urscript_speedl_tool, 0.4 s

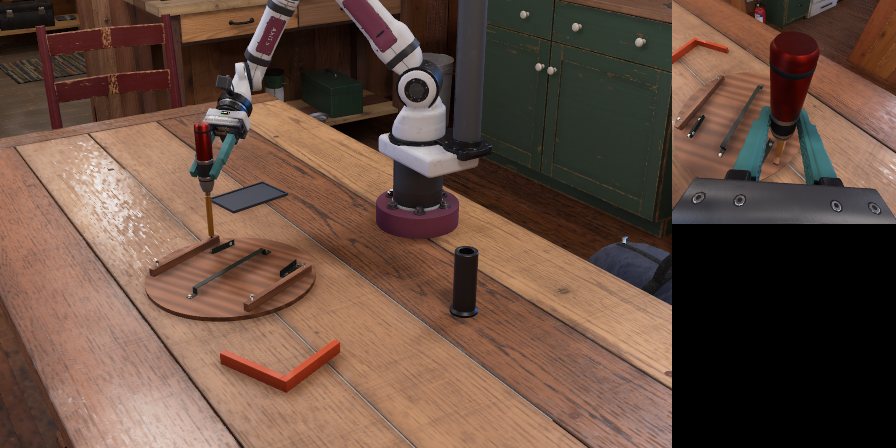R -257 585 1534, -29 52 -80, -94 0 35, 30. Camera 1509, -1 41 91, 100 2 0

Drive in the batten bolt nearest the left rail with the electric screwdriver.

speedl(in_tool([0.000, 0.000, 0.000, 0.00, 0.00, 0.00]), a=5)
rq_move(255)
